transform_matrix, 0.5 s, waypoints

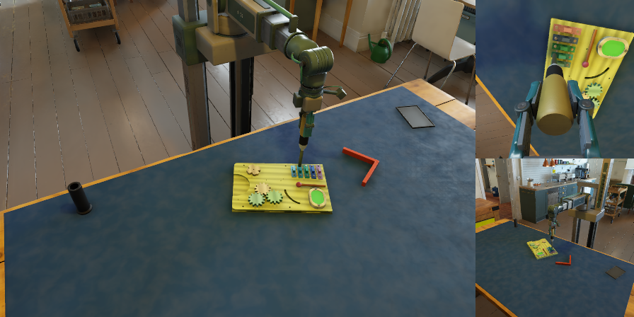R 620 -22 191, -1 0 -100, 96 -29 -1, 34. Base. Camera 1320 -602 872, -66 33 -67, 45 90 0
matrix: 0.287 0.958 -0.006 0.620 0.958 -0.287 -0.003 -0.022 -0.005 -0.005 -1.000 0.191; gripper: 0.034
base: 0.000 0.000 0.000

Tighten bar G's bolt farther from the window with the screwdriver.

matrix: -0.092 0.996 -0.006 0.622 0.996 0.092 -0.008 -0.022 -0.007 -0.007 -1.000 0.187; gripper: 0.024
base: 0.000 -0.001 0.000
